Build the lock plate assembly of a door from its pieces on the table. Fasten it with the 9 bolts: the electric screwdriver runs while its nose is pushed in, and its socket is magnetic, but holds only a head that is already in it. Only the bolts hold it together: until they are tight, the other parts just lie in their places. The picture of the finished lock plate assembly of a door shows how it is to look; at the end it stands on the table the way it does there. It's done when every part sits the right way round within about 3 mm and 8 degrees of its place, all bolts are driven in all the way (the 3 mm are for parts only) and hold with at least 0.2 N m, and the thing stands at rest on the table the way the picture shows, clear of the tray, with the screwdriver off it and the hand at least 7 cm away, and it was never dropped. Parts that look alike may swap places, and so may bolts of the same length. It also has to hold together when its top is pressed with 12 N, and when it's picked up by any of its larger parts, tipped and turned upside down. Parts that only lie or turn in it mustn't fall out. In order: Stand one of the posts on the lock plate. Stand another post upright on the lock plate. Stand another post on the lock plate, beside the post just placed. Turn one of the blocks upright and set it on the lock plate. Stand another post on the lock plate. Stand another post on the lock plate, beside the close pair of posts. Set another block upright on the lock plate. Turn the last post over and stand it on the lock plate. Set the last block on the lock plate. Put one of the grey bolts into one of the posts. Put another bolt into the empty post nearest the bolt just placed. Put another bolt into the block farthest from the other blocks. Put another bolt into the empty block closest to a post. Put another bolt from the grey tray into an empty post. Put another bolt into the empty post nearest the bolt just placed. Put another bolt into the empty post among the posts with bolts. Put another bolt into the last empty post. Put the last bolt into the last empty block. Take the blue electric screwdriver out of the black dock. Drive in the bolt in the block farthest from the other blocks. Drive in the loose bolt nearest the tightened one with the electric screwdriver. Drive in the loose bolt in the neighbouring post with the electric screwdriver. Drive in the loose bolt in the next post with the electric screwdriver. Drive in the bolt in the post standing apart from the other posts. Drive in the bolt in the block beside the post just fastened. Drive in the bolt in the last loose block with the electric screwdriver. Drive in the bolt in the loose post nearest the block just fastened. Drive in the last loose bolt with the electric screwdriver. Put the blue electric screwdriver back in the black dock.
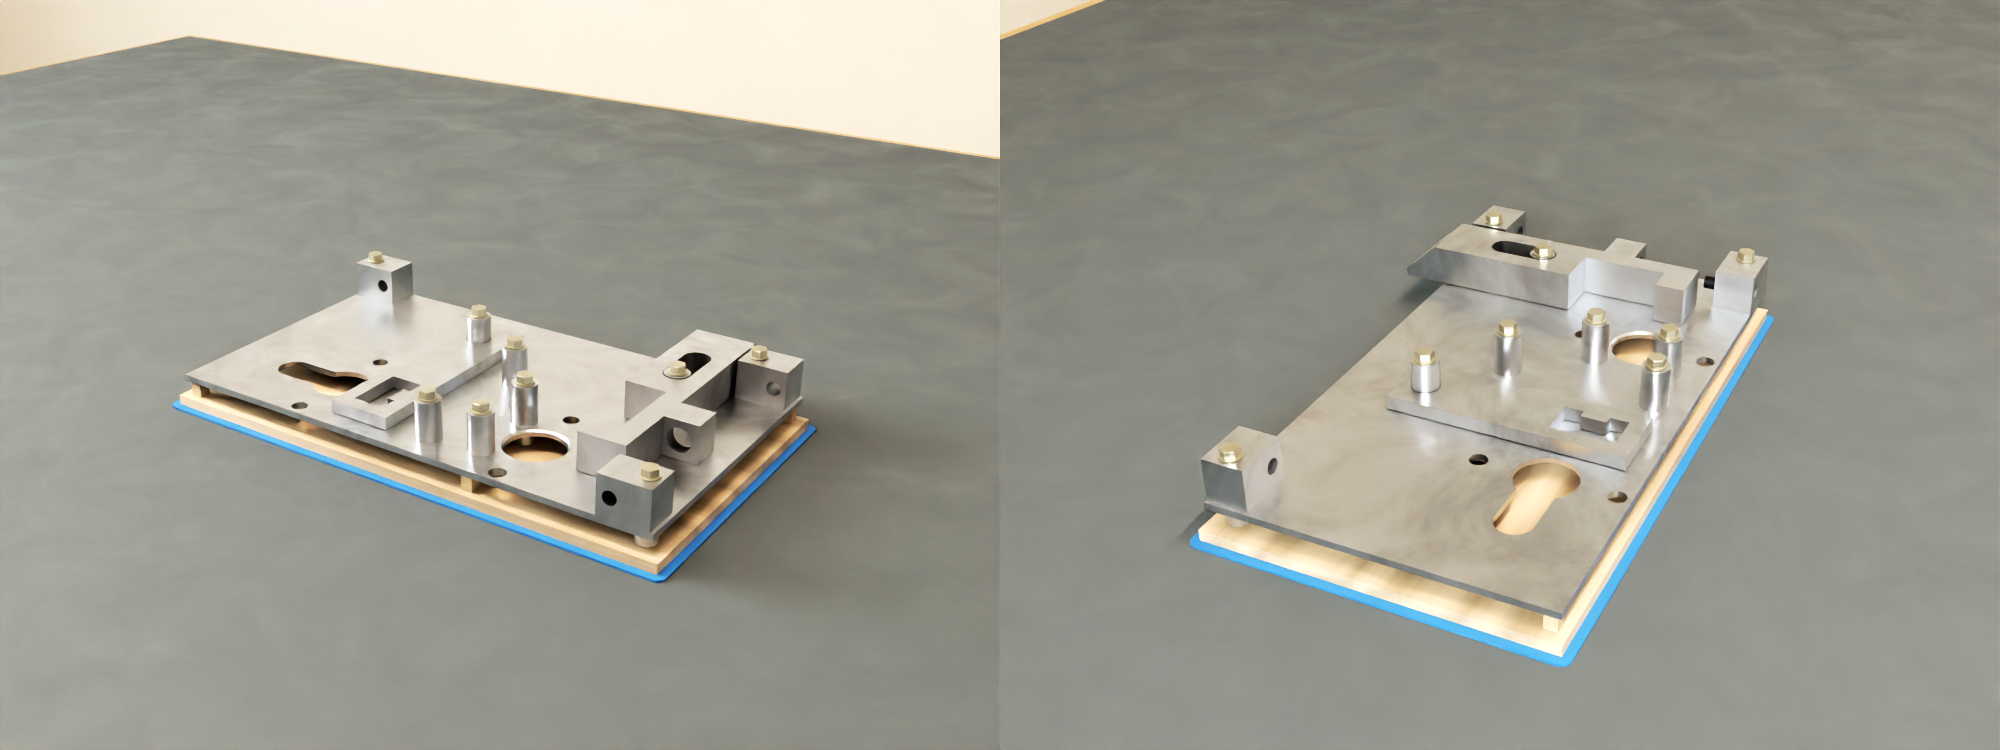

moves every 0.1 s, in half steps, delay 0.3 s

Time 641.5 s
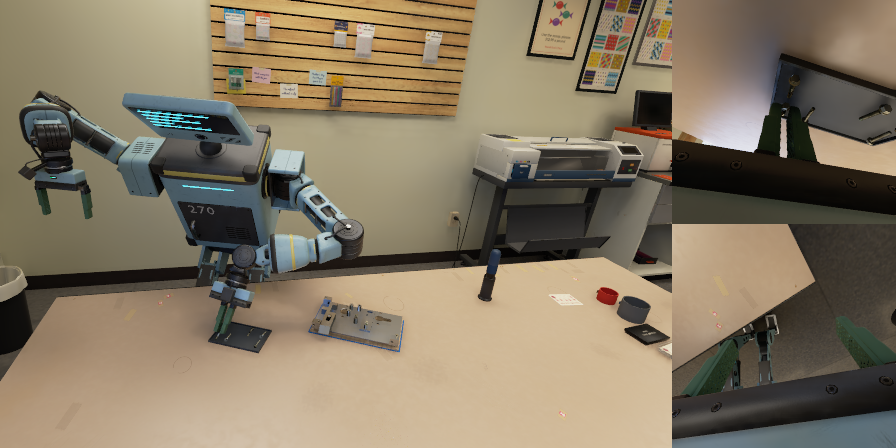C522 R319615509500600500400500507110e275553572 L431681476477581446597511477008e517624524

L559462510534464494500e510460498
L562470511539462496500
L562476511540460500500
L562482511541458502500
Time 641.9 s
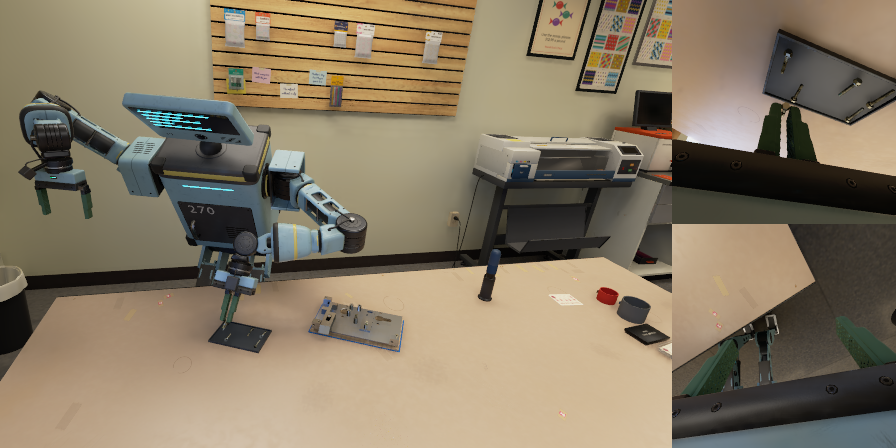C522 R319615509500600500400500507110e275553572 L437671478485587453599511490008e519619524

L561486509542458503500
L559490510540460509500
L559492510538460511500
L560492512538460516500
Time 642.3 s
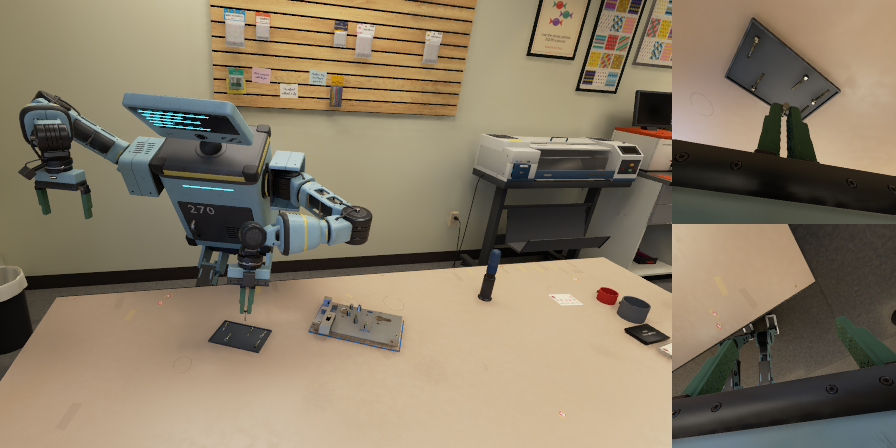C522 R319615509500600500400500507110e275553572 L450666480496597477597509522008e522613525

L559492510537460518500
L563494508536460521500
L563494508533460524500
L562496511530460527500
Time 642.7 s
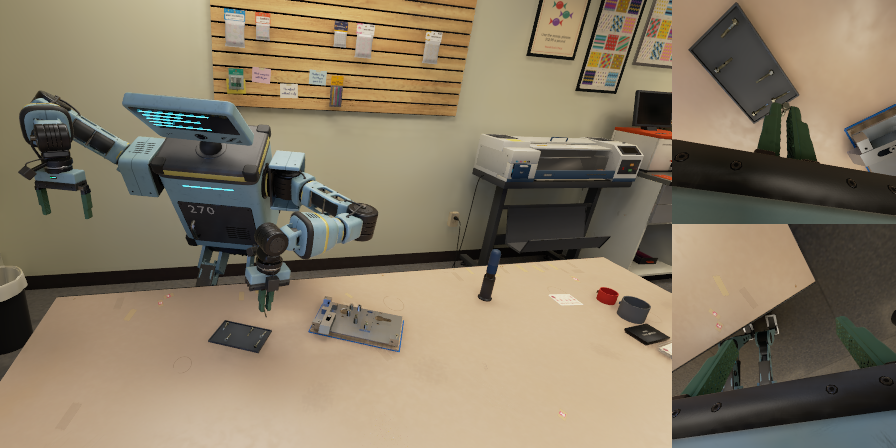C522 R319615509500600500400500507110e275553572 L463664482490599505585506552008e527612530

L564498512528462528500e532496546
L566502511525462531500
L568504511521460533500
L570506510519462533500
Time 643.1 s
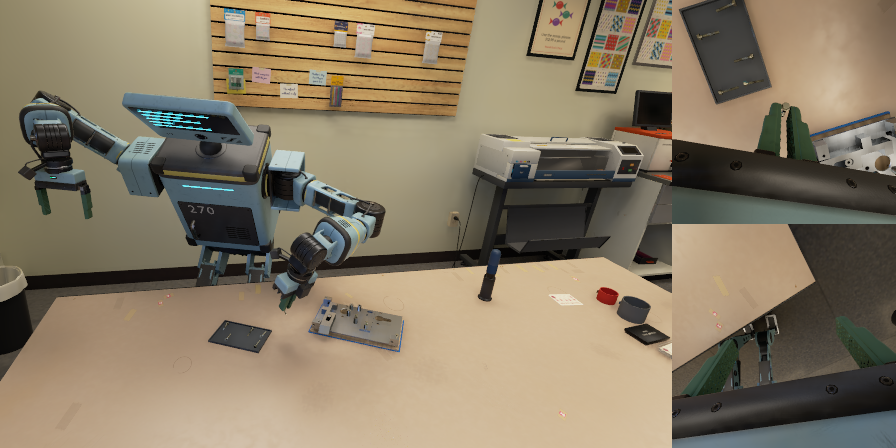C522 R319615509500600500400500507110e275553572 L476662484468592523565504576008e533612538

L565508508515466533500
L554514507511472528500
L541520506507480519500
L525520503504490509500
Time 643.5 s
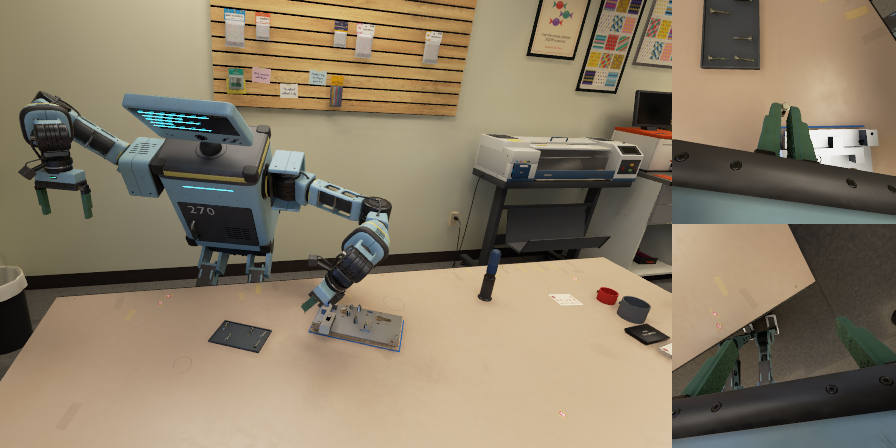C522 R319614509500600500400500507110e275554572 L491663487441577524540502592008e539612549

L513516501
hold
hold
hold
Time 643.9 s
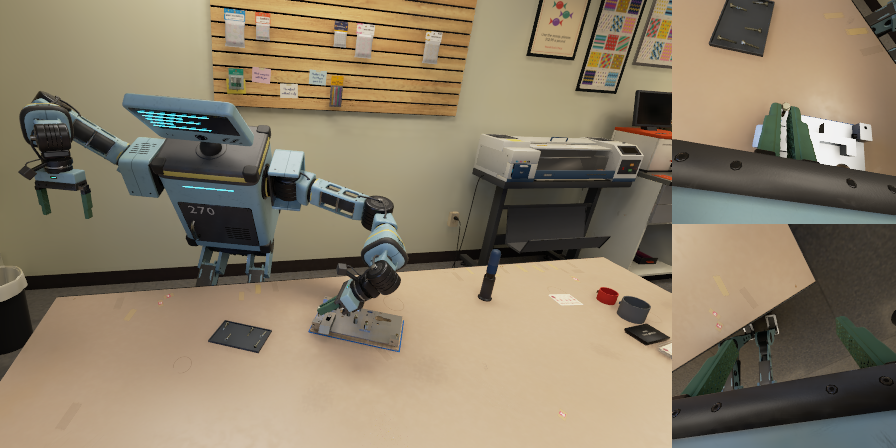C522 R319615509500600500400500507110e275554572 L500667488426565518525502597008e541614554

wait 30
L500502500498500501500
L499504498494500500500
L499506496494500500500
L497506499496500501500
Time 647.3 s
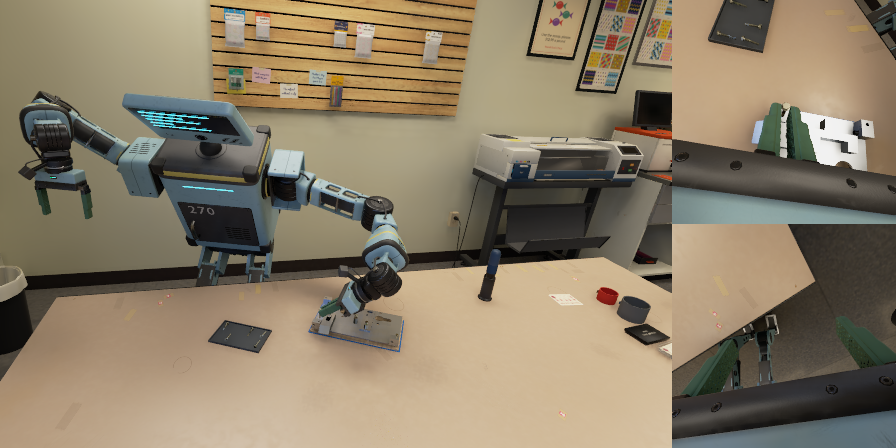C522 R319615509500600500400500507110e275554572 L501668488426565518525502597008e541614554

L498506501
L500504500
L500504500
hold
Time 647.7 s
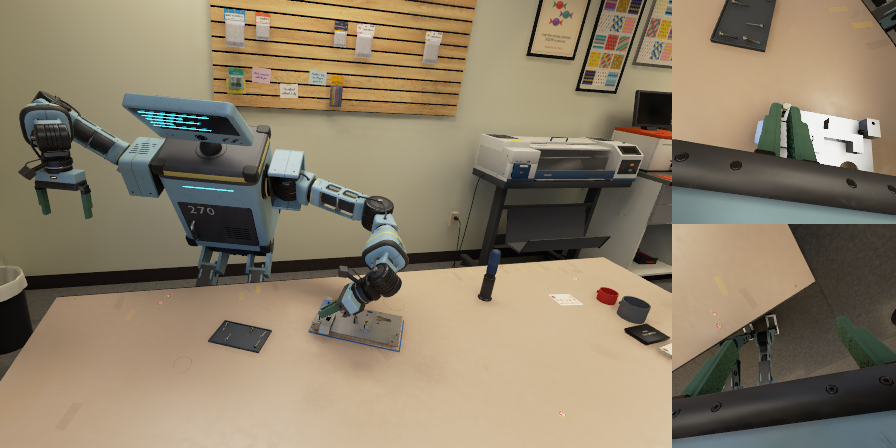C522 R319615509500600500400500507110e275554572 L501669488426566515525505597008e542614554

L497502499
hold
L500500500
hold
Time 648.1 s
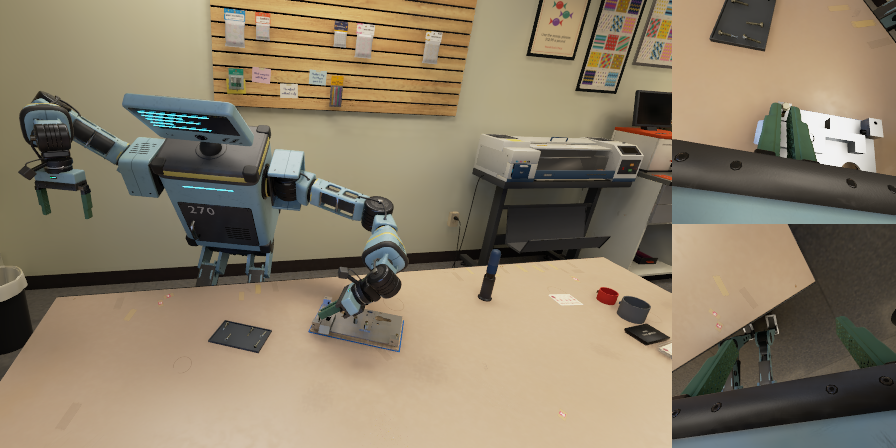C522 R319615509500600500400500507110e275554572 L501670488426565515525505597008e542614554

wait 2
L500502500
hold
L499504503
L501504502
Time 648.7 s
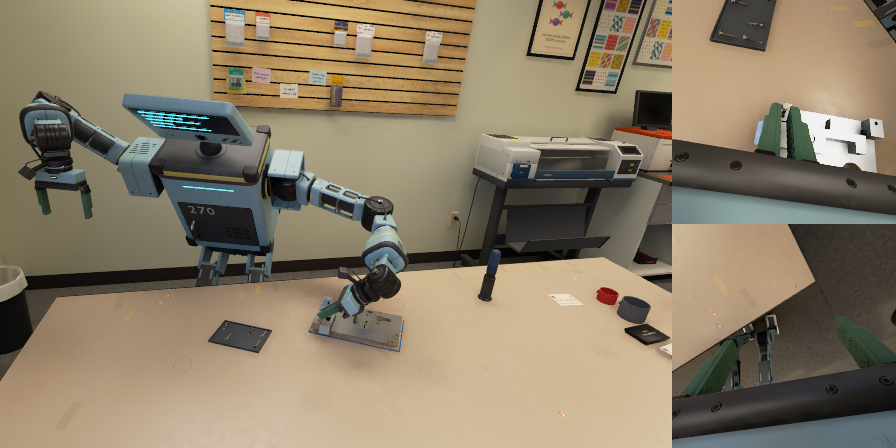C522 R319615509500600500400500507110e275554572 L500670488426565515525505597008e542614554

L501506502
L500510500
L500512500
L500510500
